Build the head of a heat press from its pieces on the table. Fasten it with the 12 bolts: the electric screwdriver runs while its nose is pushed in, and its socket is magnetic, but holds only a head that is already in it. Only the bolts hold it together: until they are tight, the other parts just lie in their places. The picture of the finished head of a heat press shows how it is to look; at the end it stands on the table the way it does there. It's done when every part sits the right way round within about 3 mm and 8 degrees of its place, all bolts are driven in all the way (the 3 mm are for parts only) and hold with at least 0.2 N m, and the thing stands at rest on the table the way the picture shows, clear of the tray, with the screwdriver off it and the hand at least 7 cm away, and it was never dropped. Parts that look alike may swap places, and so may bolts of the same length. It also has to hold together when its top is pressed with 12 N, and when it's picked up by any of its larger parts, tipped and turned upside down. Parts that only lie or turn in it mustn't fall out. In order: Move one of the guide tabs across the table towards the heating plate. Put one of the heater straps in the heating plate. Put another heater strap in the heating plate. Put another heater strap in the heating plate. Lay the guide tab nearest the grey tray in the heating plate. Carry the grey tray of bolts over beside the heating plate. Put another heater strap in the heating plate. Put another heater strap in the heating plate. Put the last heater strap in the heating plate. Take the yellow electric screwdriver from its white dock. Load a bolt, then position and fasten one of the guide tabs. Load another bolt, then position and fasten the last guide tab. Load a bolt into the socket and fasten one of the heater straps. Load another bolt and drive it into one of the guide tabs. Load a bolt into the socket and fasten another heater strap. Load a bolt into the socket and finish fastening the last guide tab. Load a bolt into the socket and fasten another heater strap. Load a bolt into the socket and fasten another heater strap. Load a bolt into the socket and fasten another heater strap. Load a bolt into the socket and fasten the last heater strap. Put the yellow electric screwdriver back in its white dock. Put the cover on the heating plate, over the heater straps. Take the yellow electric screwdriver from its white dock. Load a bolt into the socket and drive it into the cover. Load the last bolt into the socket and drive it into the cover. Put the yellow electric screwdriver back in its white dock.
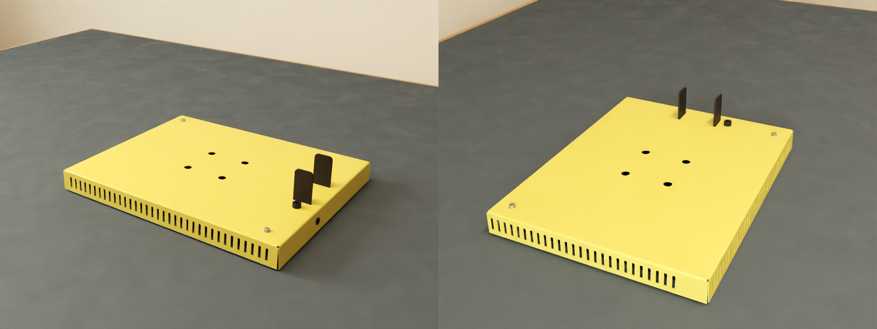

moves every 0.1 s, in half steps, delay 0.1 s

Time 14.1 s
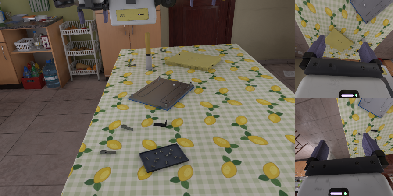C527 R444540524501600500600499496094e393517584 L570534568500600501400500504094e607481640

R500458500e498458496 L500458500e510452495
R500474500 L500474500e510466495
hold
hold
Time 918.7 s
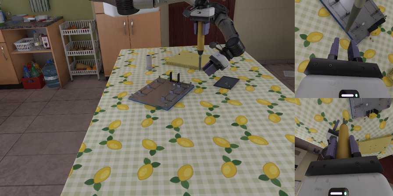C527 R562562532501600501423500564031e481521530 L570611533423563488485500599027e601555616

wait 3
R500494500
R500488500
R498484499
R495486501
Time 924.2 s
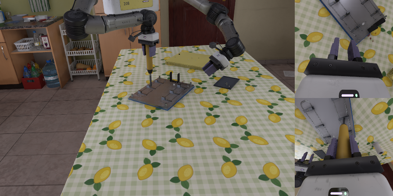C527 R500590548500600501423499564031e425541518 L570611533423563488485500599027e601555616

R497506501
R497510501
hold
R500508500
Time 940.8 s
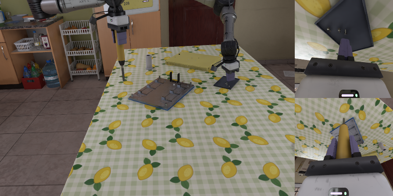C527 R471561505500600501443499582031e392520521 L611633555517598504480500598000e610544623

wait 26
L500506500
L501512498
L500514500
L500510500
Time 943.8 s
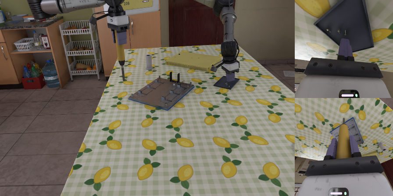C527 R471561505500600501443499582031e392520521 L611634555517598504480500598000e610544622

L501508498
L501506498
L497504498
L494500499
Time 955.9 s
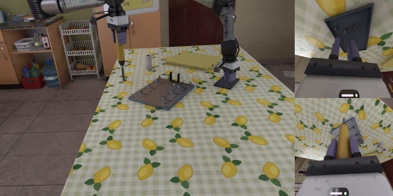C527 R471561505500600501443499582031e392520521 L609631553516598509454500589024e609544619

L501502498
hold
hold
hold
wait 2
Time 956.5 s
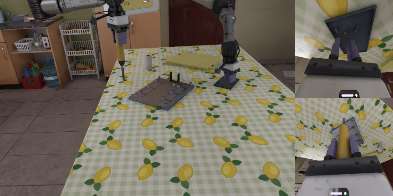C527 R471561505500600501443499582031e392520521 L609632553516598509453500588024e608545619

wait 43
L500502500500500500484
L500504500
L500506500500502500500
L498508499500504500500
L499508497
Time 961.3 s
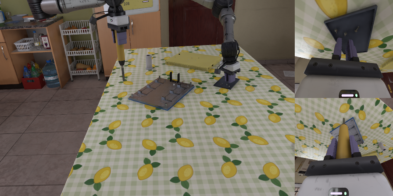C527 R471561505500600501443499582031e392520521 L609633553516598509454500589011e608545619

L499508497500502500500
L499508497
L500510500
L500510500
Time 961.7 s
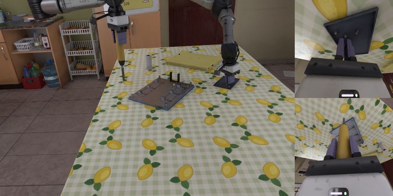C527 R471561505500600501443499582031e392520521 L609635552516598508455500589006e607546618

L500508500
L501506498
L501504498
L500504500
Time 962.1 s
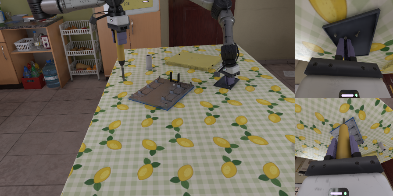C527 R471561505500600501443499582031e392520521 L609637552516598508455500589006e606548618

hold
L500502500500500500494
hold
hold
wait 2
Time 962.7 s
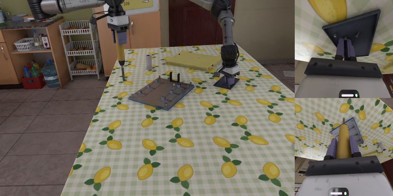C527 R471561505500600501443499582031e392520521 L609637552516598508455500589006e606548618

hold
hold
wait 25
L498500499
R500496500 L498496499
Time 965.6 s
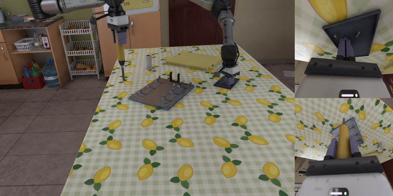C527 R471561505500600501443499582031e392520521 L609637552516598508455500589002e606548618

L498488499
L501478498e511480502
L498472496498502503500
R503498499 L485474491497502512500
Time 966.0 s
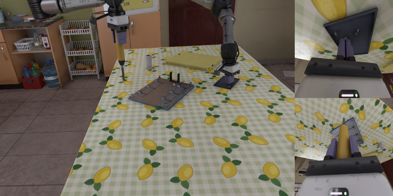C527 R471561505500600501443499582031e392520521 L609634552516598508455500589002e607546618

R509496501 L471476487494504525500
R525494506500498500500 L454476479491506539500
R545492511500496500500 L439472473488508551500
R566492519500494500500 L423468465483510562500
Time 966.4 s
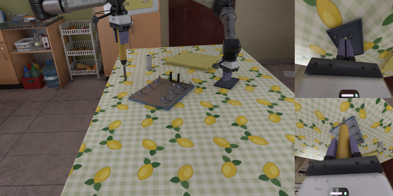C527 R474560506500600501442499582031e394520520 L602629549495600503459495591002e609545620

R582490524500494500500 L413462459479512569500
R596488527500492500500e592496476 L408460459476512574500
R606486529500492500500 L410456460474510573500e476542497
R608488530501492498500 L413456462473508572500
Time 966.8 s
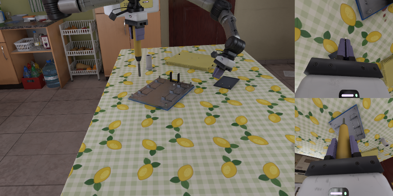C527 R492559511499600501438499578031e409521515 L584621541448585491470491595002e607551621

R608490530499492497500 L417454464473506568500
R607492532498490499500 L429464471477504557500
R606490534500490500500 L446470477480502544500
R608488535500492500500 L467478485487502529500
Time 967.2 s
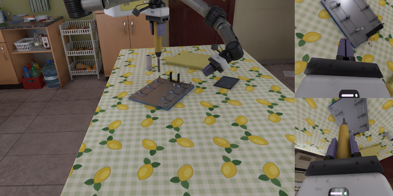C527 R512557517500600501434499575031e432520513 L569613534418555483477496597002e600560619

R606488534500492500500 L480488490492502516500
R606488534498490499500 L490494497498500508500
R604488533499490497500e602484529
R602488532501492498500 Le504494498
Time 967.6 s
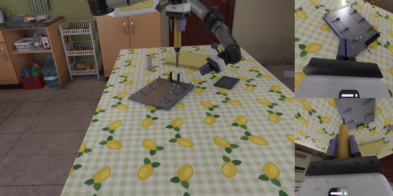C527 R537555525499600501428499570031e454519517 L564610532411540480478499598002e596564618

R599490530500492500500 L501500498
R589498523498492499500
R571508517498494499500 L500502500
R548518513
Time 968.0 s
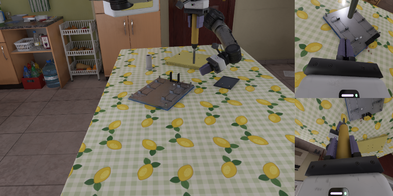C527 R557554531500600501424499566031e474516525 L564610532411541480478499598002e596563618

R529522506500498500500
R513518501
R505510499
hold
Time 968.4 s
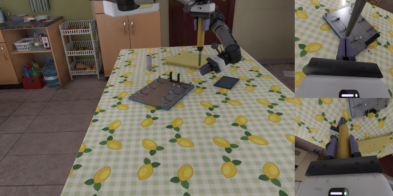C527 R562558532499600501424499565031e481518530 L564610532411541480478499598002e596563618

hold
hold
R498498499
hold
hold
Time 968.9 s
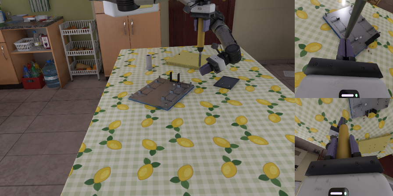C527 R562559532499600501424499565031e482518530 L564610532411541480478499598002e596563618

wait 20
R503502499
R503506499
R502506501
R500504500
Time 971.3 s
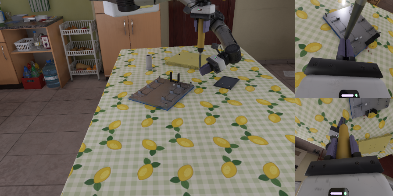C527 R562560532499600501424499565031e482518530 L564610532411541480478499598002e596563618

R500504500
R501502498
R501500498
hold
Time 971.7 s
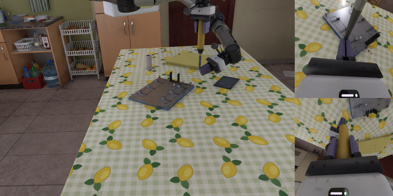C527 R562561532499600501424499565031e482519530 L564610532411541480478499598002e596563618

L500498500
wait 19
R501500498
R499502497501498498500
R499502497501488498500
R498502499499478497500
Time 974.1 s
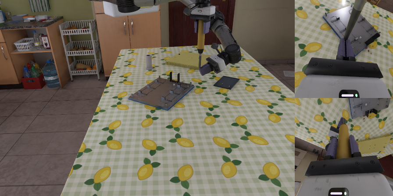C527 R562561532500600502423498564031e482519530 L564610532411541480478499597002e596563618

R500500500498474499500
R501498498500472500500
R501498498500472500500
R500498500498474499500
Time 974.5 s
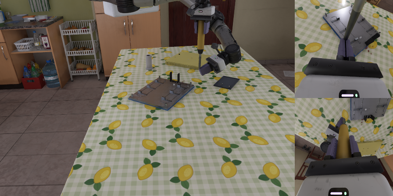C527 R562561532499600502413499550031e481519530 L564610532411541480478499597001e596563618

R500500500498474499500
R502500501500474500500
R502500501500474500500
R500498500498472499500
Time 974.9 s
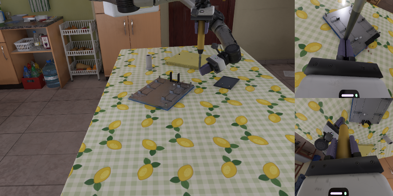C527 R562561532499600502405499530031e481519530 L564610532411541480478499597002e596563618

R500498500499472497500
R498498499501474498500e497492498
R500498500500474500500 Le498500499
R500498500500474500500
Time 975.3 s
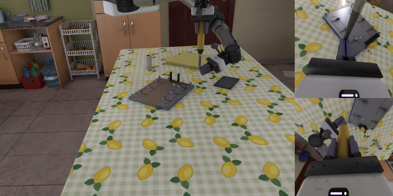C527 R562561532499600501401499511031e481519530 L564610532411541480478499598002e596563618

R500500500500474500500
R500494500501472498500
R501498498500472500500
R501498498500474500500
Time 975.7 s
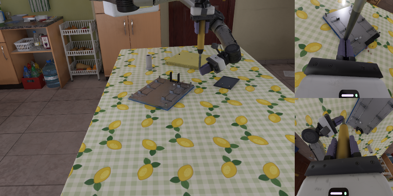C527 R562561531499600501400500491031e481519530 L564610532411541480478499597002e596563618

R500500500500474500500e499492497
R498498499500476500500 Le501502498
R500498500498486499500
R500496500498494499500
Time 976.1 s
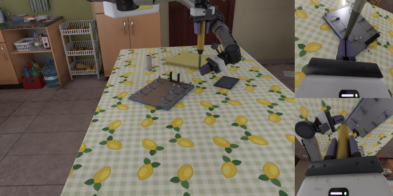C527 R562561532499600501404499474031e481518529 L564610532411540480478499598002e597564619

hold
R500498500
hold
hold
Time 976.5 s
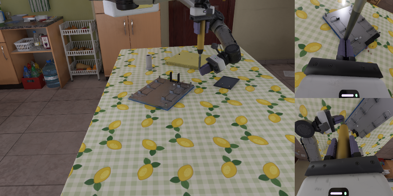C527 R562561532499600501404499473031e481517529 L564610532411541480478499597002e596563618

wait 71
L500500500500500500514
L500500500500500500509
hold
hold
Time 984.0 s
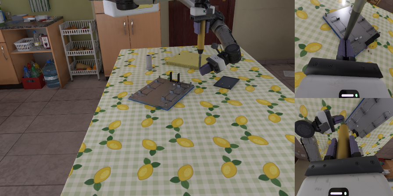C527 R562561532499600501404499473031e481517529 L564610532411541480478499597002e596563618

L501500498
R500494500
R500490500
R500482500 L506500501
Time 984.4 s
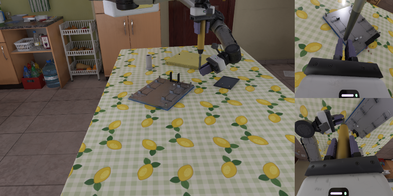C527 R562561531499600501404500473031e481517529 L564610532411541480478499597011e596563618

R500474500 L514500504
R494476499 L522498506498502499500
R484486500 L528498508498502496500
R466500498 L527498514495504485500
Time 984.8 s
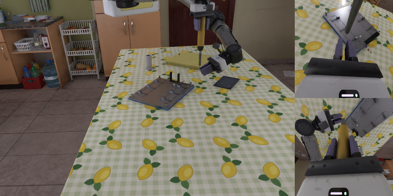C527 R562557532500600501404500473031e480515529 L566610533411541480478500598011e597563618

R449512495 L523496523492506474500
R429524497 L523494535490512463500
R412532498 L528492547487518452500e554454549
R401536498502500501500 L533488557484524441500
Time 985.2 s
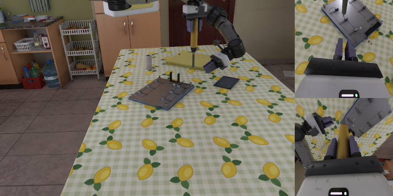C527 R554558531500600500404500473031e471517523 L571609536416551481482506598011e603559624

R395536495 L541486564485528435500
R394536497 L542484565488534434500
R394538497 L542482565491536434500
R396538498 L541482564496538437500
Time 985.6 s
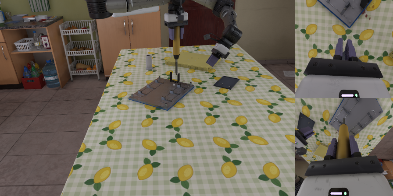C527 R531567530500600501404500473031e450523516 L579606550447584488510520597011e614547635

R396538498 L541482564500538439500
R398538499 L537484555503534448500
R400540500 L530486544505530456500e513466510
R409536499 L522490530507522469500
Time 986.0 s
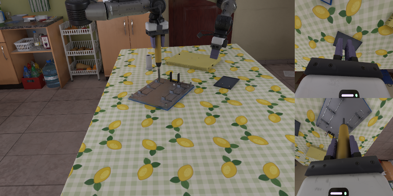C527 R509575530500600501404500473031e429528514 L588602563485599495542511590011e619537641

R421530499 L515492518505512480500
R441530501 L508496510503506490500
R457536502
R477532500
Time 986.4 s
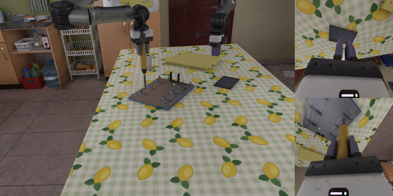C527 R494582530500600501404500473031e412531516 L591601568500600499552501585011e621534642

R491522499
R500510500
hold
hold
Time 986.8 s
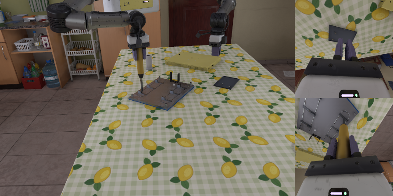C527 R489588530499600501404500473031e409533517 L591601568501600500553500585011e621534642

hold
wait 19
R500500500
R501504498
R500506500
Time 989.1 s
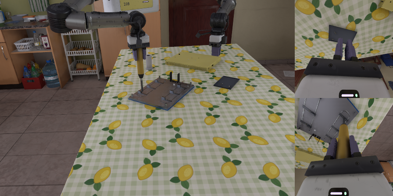C527 R489588531499600501404500473031e409533517 L591601568501600500553500585011e621534642

R500506500
R497504501
R497506501
R497508501
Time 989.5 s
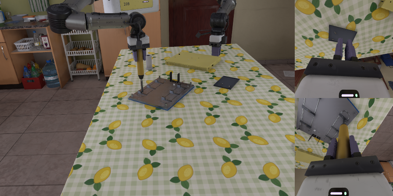C527 R489590531500600501404500473031e409534518 L591601568501600500553500585011e621534642

R497510501
hold
R500508500
R501504503
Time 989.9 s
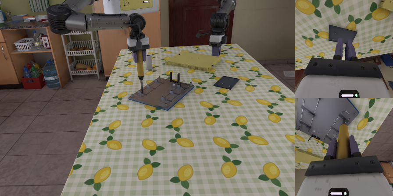C527 R489591530500600501404500473031e409535518 L591601568501600500553500585011e621534642

hold
R497502505
R495502504
R496504500
